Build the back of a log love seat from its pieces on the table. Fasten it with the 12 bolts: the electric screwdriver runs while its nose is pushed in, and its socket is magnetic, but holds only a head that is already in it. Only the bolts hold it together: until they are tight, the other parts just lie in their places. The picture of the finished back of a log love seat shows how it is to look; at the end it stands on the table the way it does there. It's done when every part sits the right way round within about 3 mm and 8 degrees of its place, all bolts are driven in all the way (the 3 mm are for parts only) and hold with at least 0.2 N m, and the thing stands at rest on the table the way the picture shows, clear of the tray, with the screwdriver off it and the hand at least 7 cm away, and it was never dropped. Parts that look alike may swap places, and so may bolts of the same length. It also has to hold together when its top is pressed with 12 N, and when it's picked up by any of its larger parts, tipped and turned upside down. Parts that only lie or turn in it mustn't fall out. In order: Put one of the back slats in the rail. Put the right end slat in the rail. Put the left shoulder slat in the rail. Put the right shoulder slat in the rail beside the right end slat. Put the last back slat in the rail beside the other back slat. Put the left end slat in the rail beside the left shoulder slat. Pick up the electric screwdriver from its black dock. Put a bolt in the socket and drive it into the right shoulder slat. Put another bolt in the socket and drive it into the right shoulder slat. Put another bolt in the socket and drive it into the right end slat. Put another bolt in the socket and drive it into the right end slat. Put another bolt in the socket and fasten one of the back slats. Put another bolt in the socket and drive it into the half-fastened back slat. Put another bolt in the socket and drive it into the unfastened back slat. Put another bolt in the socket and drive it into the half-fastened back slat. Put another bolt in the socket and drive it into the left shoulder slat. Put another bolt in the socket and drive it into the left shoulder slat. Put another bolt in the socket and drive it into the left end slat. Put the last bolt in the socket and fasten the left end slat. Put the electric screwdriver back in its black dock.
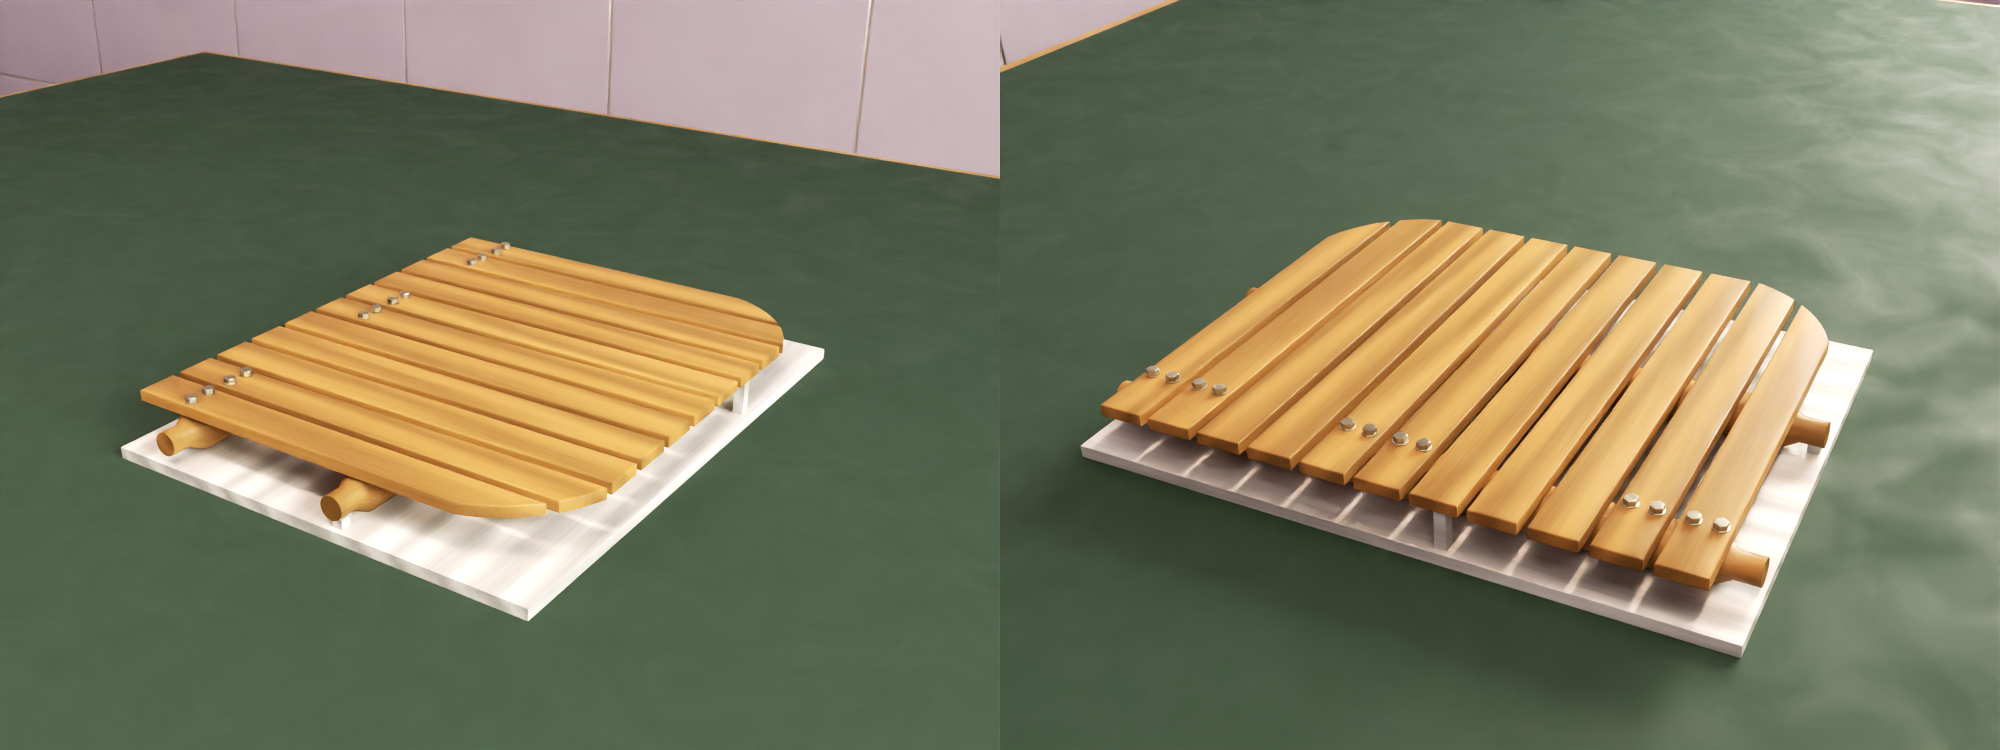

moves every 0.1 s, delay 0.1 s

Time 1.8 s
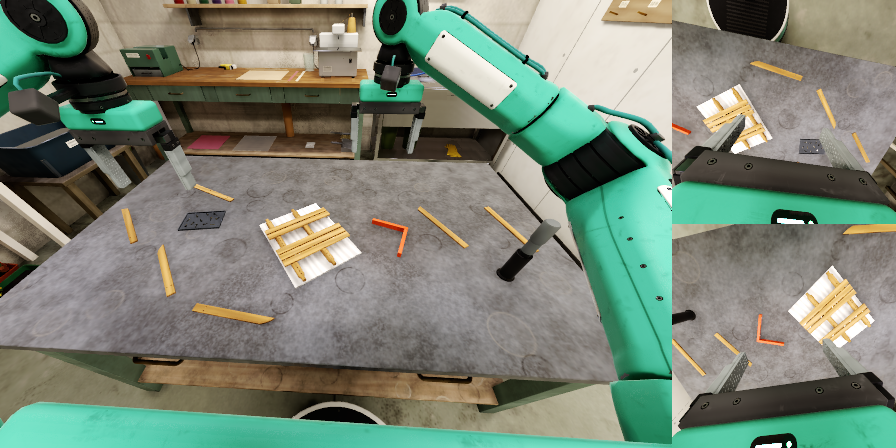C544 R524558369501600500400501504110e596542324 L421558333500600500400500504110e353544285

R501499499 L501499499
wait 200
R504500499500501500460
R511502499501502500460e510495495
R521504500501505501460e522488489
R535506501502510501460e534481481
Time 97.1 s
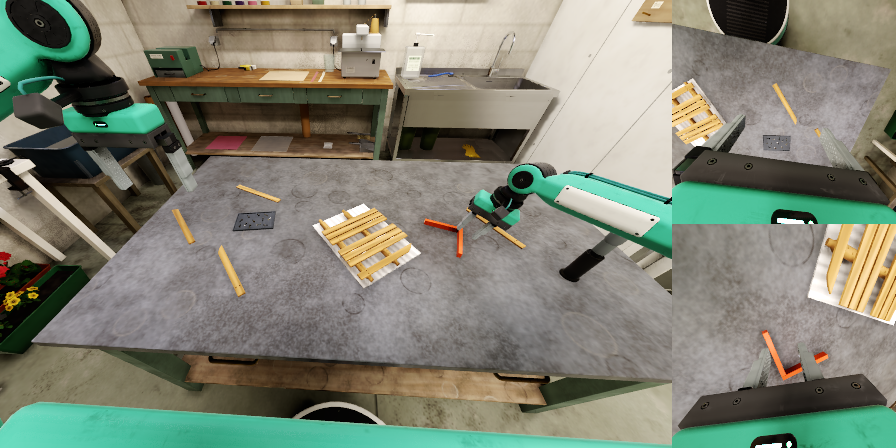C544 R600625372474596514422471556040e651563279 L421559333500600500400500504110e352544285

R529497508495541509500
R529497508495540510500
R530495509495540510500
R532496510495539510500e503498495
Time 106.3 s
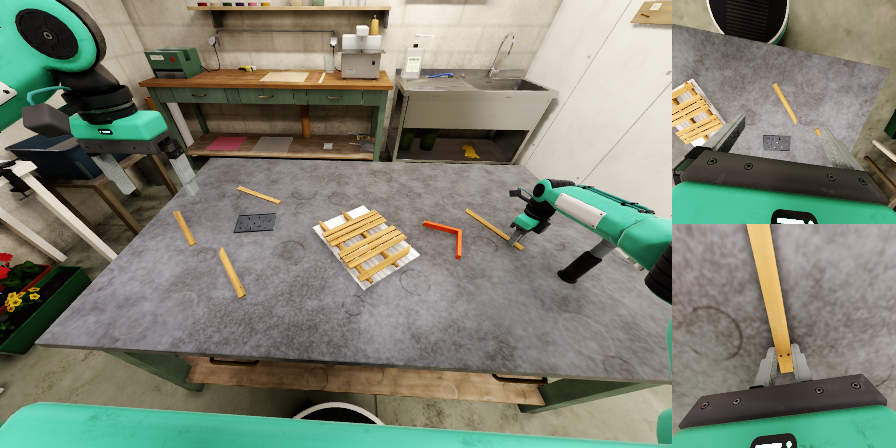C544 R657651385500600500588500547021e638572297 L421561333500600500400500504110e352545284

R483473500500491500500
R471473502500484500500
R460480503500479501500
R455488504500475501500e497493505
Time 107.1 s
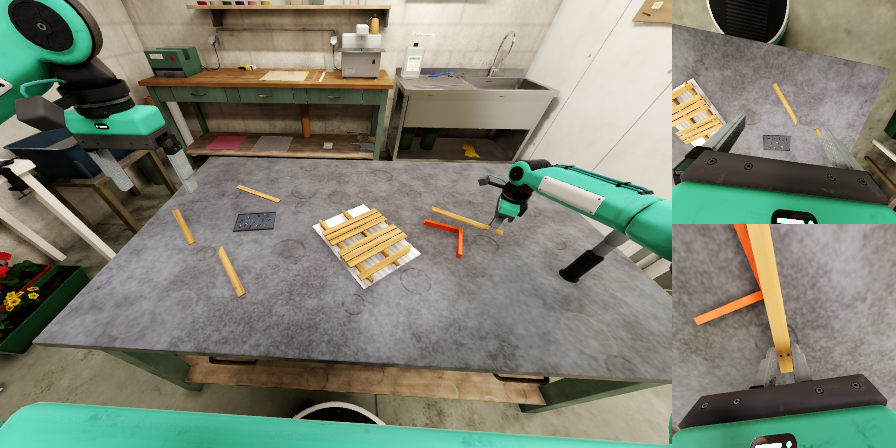C544 R629637387499600499548501588021e640564296 L421560333500600500400500504110e352544284

R458496502500466502500e490498511
R460496503501465502500
R461497503501465501500
R461497502501464501500
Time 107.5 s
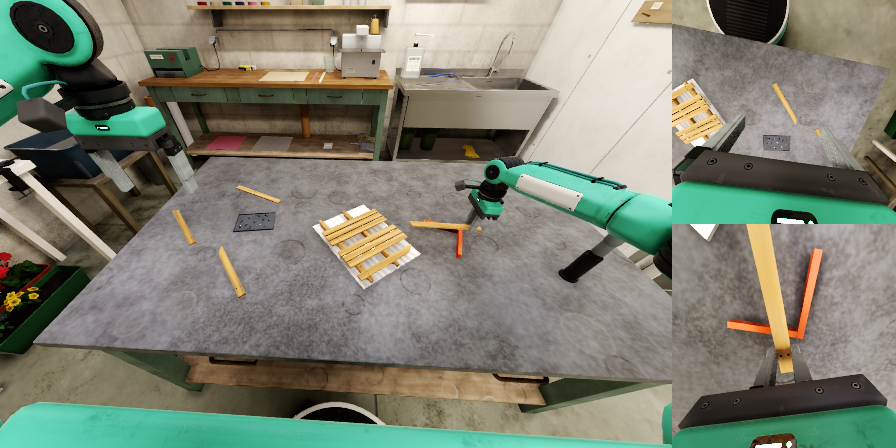C544 R612636389498600499499501600021e637563299 L421560333500600500400500504110e352544284

R461496501501463501500e487499513
R461496500501463501500 Le501499501
R462495501501463502500e486499514
R462496501501462502500
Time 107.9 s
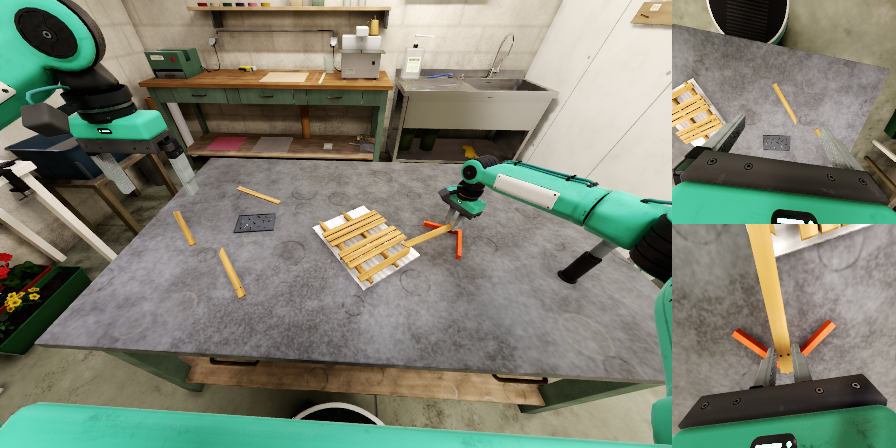C544 R595636389497600499447499585021e632563304 L421560333500600500400500504110e352543284

R463493504501462501500
R463497502501462501500
R464498501502462501500e482501515
R465497501502461501500
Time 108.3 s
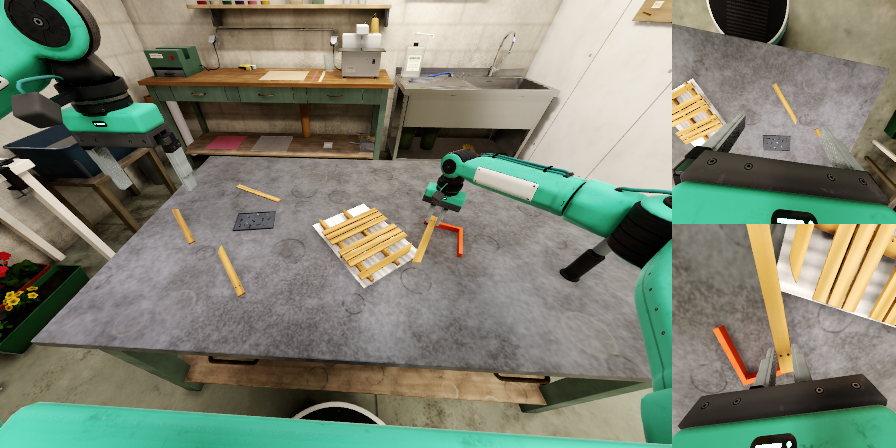C544 R579633390496600498410497544021e626562309 L421559333500600500400500504110e352543284

R465496502502461501500
R463497502501461501500
R463497502501461501500e477500515
R462497501502461501500
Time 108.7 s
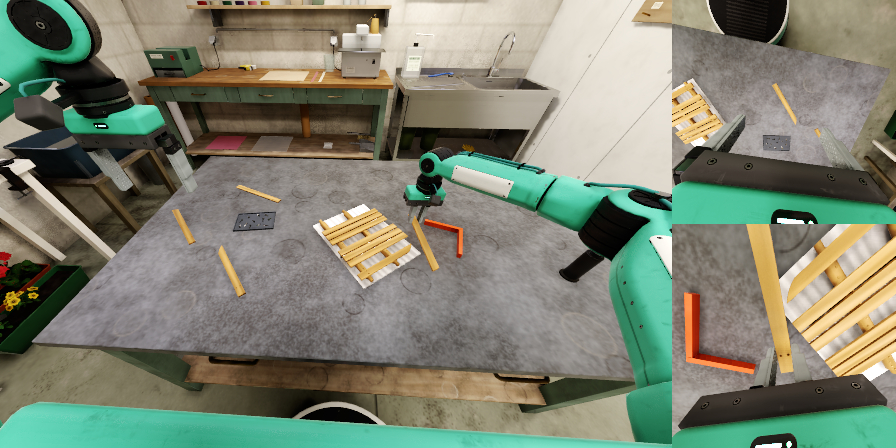C544 R564632391496600497401495487021e619563315 L421559333500600500400500504110e352544284

R463497501502462501500
R463497501502463501500
R463498502502463501500e473501514
R461497502502463502500 Le500497501
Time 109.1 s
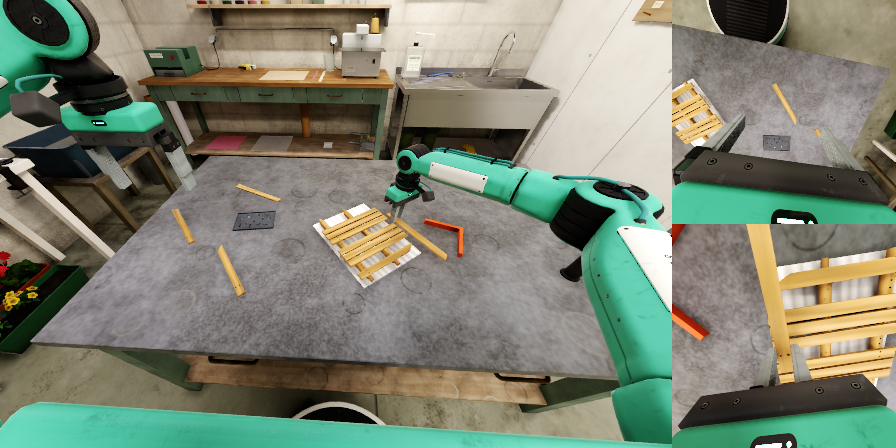C544 R548631392495600497423495436021e609563320 L421558333500600500400500504110e353543284

R462496502502463501500
R462496501502464501500
R461499500502465501500
R460496502502465501500
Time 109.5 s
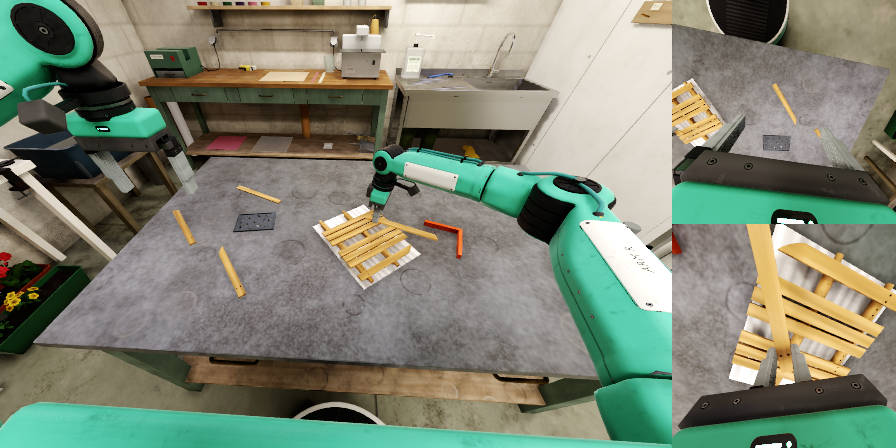C544 R531632393495600497466496406021e598564325 L421560333500600500400500504110e352544284

R458496502502466501500
R458496503502468501500
R457496503502470501500
R456497503502472501500e455501507
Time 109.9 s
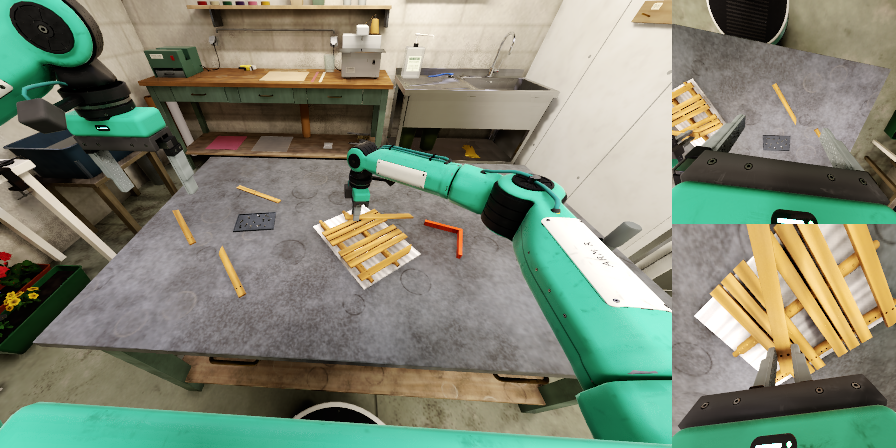C544 R513630394495600497515497401021e583565329 L421560333500600500400500504110e353544284

R454500504502474501500
R457504504502477501500
R468513502501483501500
R481520500501489501500
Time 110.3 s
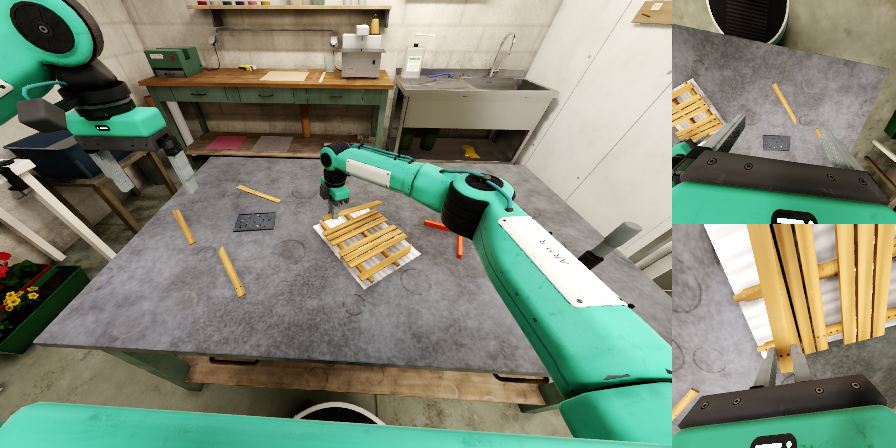C544 R495631396495600497549499413021e564566331 L421560333500600500400500504110e353544284

R493519500
R499513499501499500500
hold
R501500498
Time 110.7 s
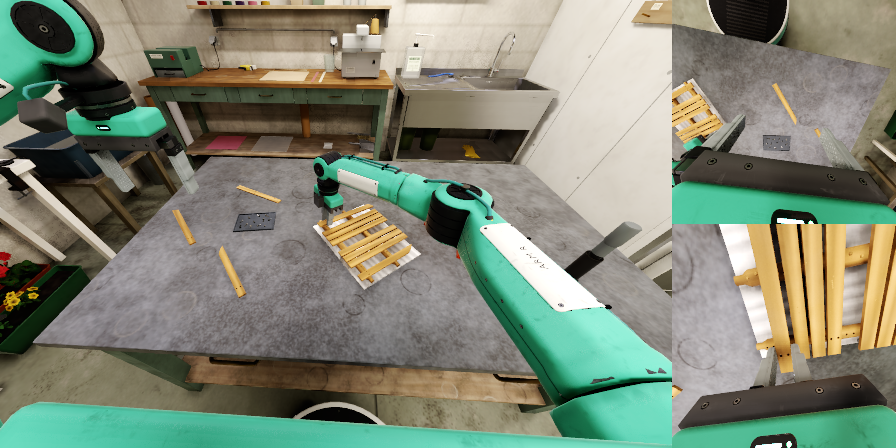C544 R491639396495600497555500416021e558571330 L421560333500600500400500504110e353544284

hold
hold
hold
R501499499
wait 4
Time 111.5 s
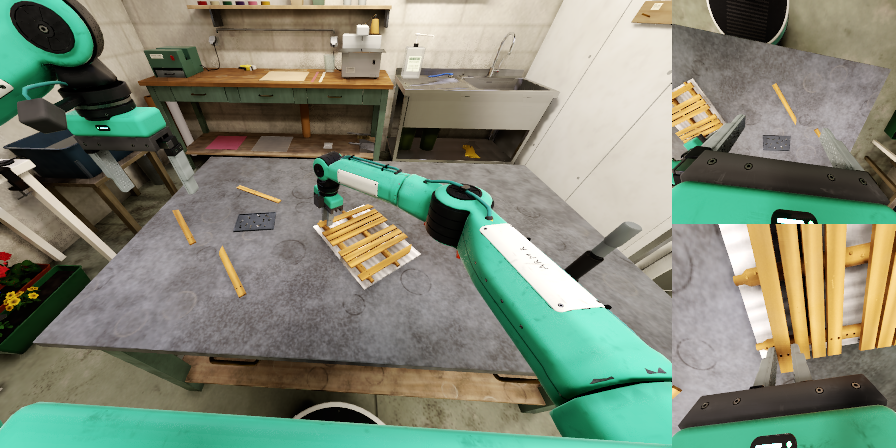C544 R491639396495600497555500416021e558571330 L421560333500600500400500504110e353544284

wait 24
R502501499
R502503499
R502505499
R502506498e495501499
R501505498 Le501501502
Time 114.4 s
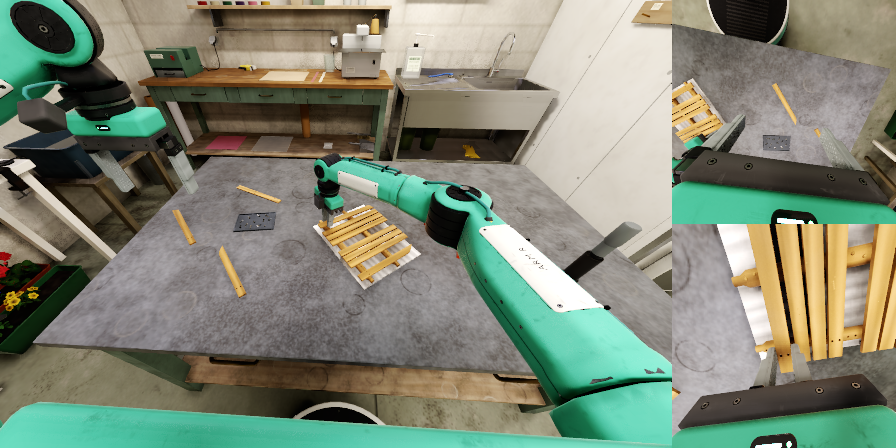C544 R492640396495600497555500416021e558572330 L421560333500600500400500504110e353544284

R501503498
R501503498
hold
hold
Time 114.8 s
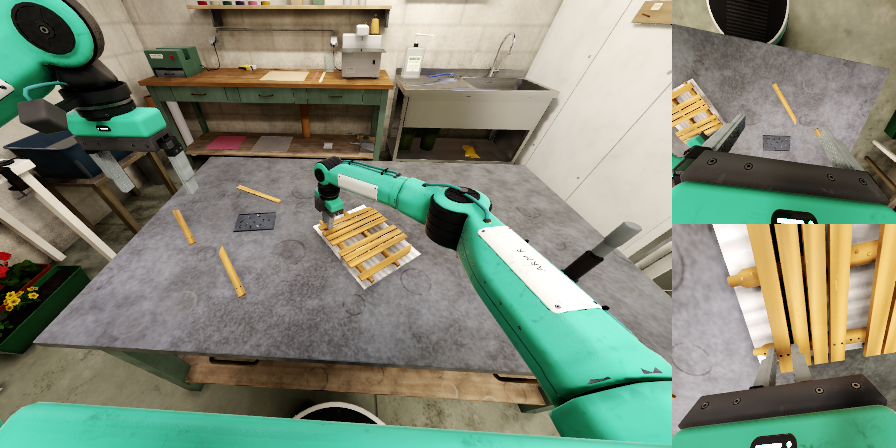C544 R492643396495600497555500416021e558573330 L421560333500600500400500504110e353544284

R500499498
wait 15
R501499498500499500515
R501499498500499500509
hold
